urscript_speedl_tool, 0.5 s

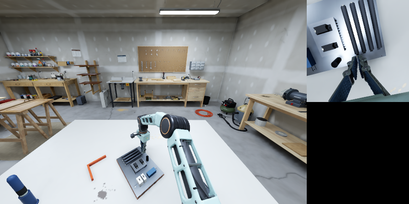R -81 665 614, -3 100 -2, -63 0 78, 6. Base. Camera 721, 0 37 93, 100 0 0

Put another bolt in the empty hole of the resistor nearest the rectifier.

speedl(in_tool([0.003, 0.002, 0.021, 0.00, 0.00, 0.00]), a=5)
rq_move(255)
set_base([0.000, 0.000, 0.000])
